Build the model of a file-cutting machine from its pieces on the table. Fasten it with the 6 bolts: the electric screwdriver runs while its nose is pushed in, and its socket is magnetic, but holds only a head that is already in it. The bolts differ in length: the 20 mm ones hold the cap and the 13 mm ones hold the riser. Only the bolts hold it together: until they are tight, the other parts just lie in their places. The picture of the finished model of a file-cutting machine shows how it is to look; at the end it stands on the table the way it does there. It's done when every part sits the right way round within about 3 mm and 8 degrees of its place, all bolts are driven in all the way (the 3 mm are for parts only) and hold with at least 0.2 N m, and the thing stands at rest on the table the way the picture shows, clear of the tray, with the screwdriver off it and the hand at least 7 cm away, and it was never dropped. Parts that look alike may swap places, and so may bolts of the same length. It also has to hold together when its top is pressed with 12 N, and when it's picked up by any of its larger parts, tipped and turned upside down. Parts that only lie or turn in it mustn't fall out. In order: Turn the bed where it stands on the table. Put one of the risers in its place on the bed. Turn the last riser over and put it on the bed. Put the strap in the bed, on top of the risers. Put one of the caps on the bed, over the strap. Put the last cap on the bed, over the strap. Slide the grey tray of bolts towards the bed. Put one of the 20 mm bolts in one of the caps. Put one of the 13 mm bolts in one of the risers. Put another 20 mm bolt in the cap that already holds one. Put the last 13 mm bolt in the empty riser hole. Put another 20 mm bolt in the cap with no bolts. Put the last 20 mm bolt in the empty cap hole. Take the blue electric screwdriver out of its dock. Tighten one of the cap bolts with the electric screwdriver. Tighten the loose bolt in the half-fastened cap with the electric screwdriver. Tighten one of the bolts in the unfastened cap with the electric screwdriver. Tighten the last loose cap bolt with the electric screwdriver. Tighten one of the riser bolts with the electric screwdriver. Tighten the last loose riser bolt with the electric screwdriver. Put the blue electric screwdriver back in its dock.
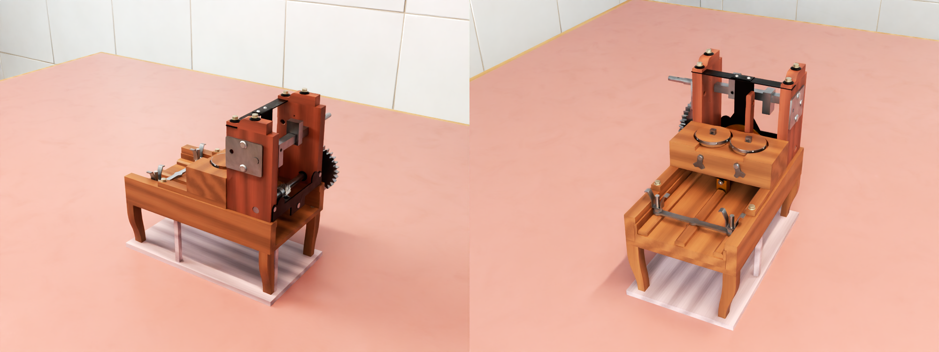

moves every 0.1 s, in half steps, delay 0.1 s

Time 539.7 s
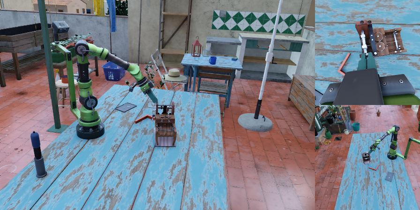C524 R502653605557582499504496400006e401573589

R499498498501500502505
hold
hold
hold
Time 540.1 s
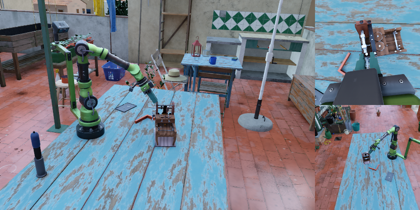C524 R502652604556583499504497400011e401573589

hold
hold
hold
hold
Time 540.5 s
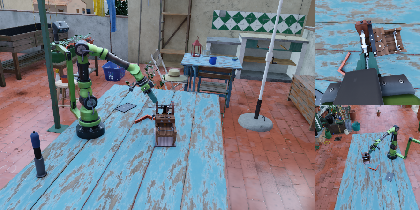C524 R502652604556583499504496400011e401573589

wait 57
R498498501
R494486500
R488474503498500501519
R474484521494496500500
R461504547488492503500
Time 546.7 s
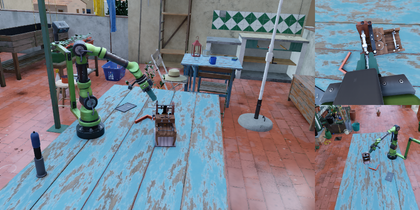C524 R500649605556583498504495400011e398573587

R454522560477484507500
R453532565468474511500
R454534562462470513500
R455532560461470516500
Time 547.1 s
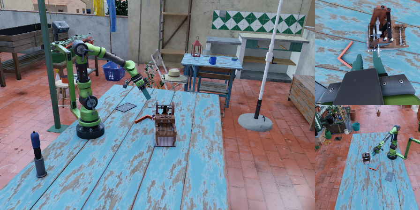C524 R490654619552585490520477405030e398573589

R455532560464470517500
R458534561465470519500
R460534560465470519500
R459532558465468521500
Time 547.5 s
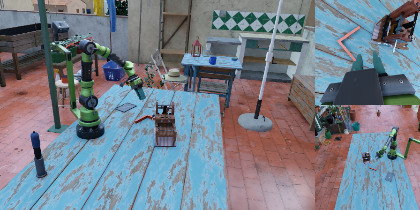C524 R480661632544587476545456422030e406573597

R459532558466468523500
R458534561467470525500
R456536561468470526500
R457536559468470526500
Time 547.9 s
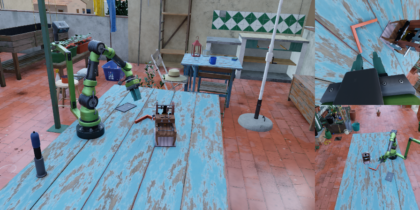C524 R471669645536586463569449449030e415575610

R459536558469470526500
R459536558470470527500
R459536558472472531500
R457536559472472531500
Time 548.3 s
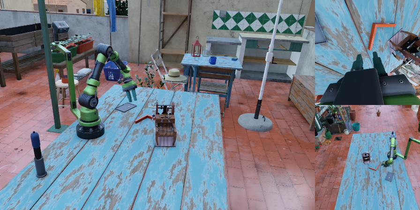C524 R462677659528582450588457479030e423583626

R458536556473472533500
R458538556473472533500
R456538557475474534500
R456540555477476533500
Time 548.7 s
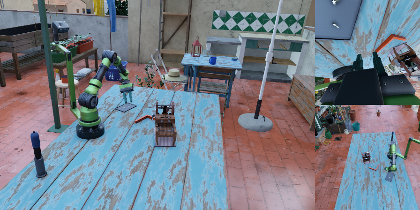C524 R452685672519576437598480506030e427595643

R458542554483480527500
R461542553488486518500
R474536537495494509500
R490530517
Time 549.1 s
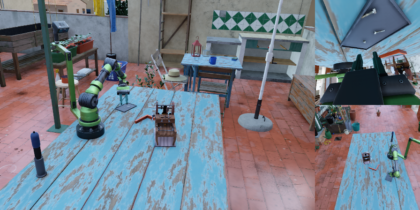C524 R443694683514570431598500520030e426611657

R499518507
R499506503
hold
hold
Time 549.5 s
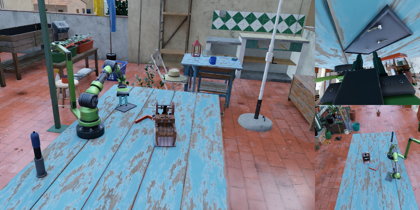C524 R442697685514571431598500520030e425615659

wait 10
R500500500500500500484
R502504499
R502508499
R502512499498502501500
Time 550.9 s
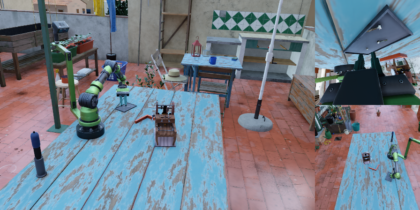C524 R442697685515571431598499520015e425615659

R503514501498504501500
R503514501
R500510500500502500500
R499508498
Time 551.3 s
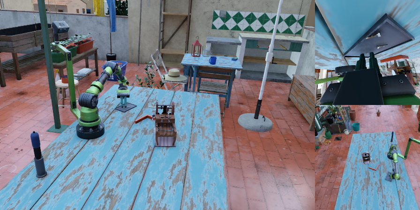C524 R443700685513570430598500518014e426618660

R500506500
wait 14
R500500500500500500486
hold
hold
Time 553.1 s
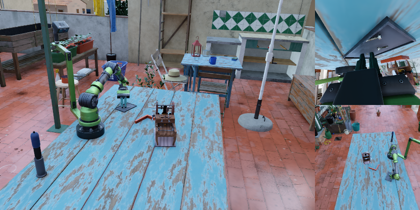C524 R443701685513570430598500518014e426618660

hold
hold
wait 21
R500488504
R499470509
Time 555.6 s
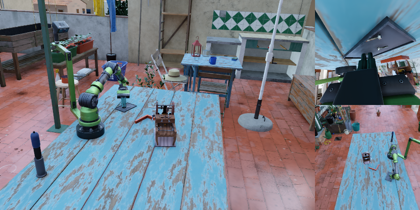C524 R443701685513570430598500518006e426618660

R495450524503502501500
R492436544504506500500
R490426560507510501500
R490424565512514502500
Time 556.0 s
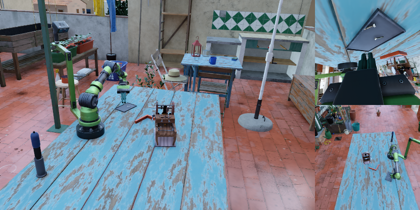C524 R442691690511572431599500515006e424617661

R501424543516520502500
R520424511520524502500
R538430478522526502500
R543444452522528500500
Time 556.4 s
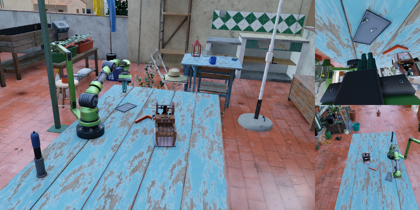C524 R443674699500580439600500501006e423615660

R546456438519528499500
R547462431519526499500
R547466426521526498500
R548470424520526496500
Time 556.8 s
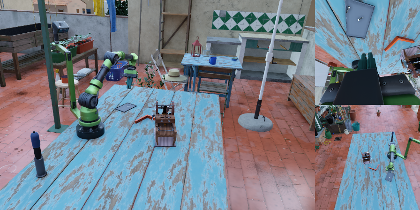C524 R453663686490588454598501481006e430596642

R548472422519526494500
R546474418518526492500
R545478416518526492500
R547480415520526492500
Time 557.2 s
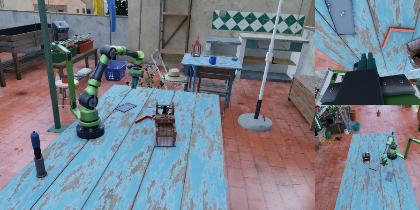C524 R463657669486595471592502461006e428583623

R547478415520526490500
R545478416517526489500
R547480415517526489500
R549480415517526489500
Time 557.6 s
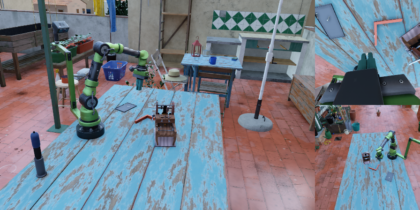C524 R474652650490599489582502443006e421576608

R547480414516526487500
R542482413515526485500
R540484414515526485500
R541486411513528484500
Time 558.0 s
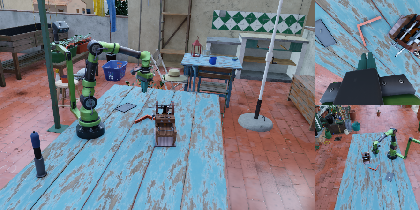C524 R484648630499600503569503428006e414574599

R542486407512528482500
R538486404512528482500
R536488405512528482500
R537490407511528480500
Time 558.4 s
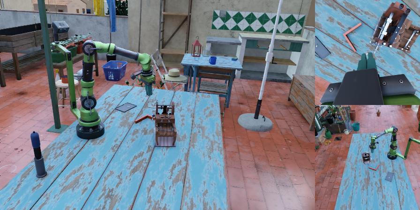C524 R493645610514598512553503415006e409573594

R542494407511528478500
R547500405509528479500
R554512411507528480500
R560526419506528478500
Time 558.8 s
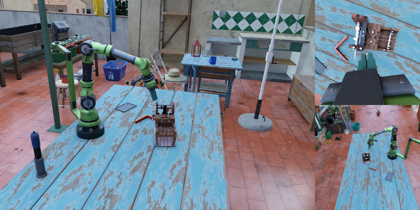C524 R502643589532593516534504406006e409573592

R564546441505528476500
R567566468505528476500
R564578487503524481500
R558582500501518487500
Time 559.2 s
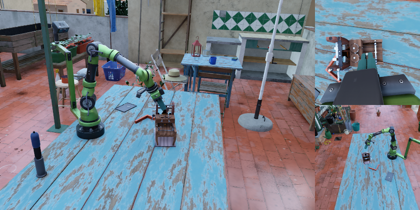C524 R516653575550586511514505401006e419574593

R550576505500512489500
R539566510
R524552510
R511540506
